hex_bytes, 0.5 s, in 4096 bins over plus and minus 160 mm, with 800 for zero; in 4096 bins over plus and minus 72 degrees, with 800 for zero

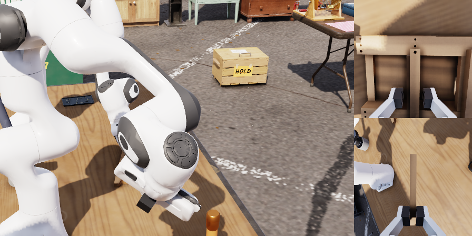R -48 645 911, -23 79 57, 85 45 -28, 8. L -146 908 1622, 37 93 2, -2 3 -100, 26. Camera 940, 1 43 90, 100 -2 0

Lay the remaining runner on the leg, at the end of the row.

D3E72496F98E80B926FFF8F48446D37F17E97CC9BD
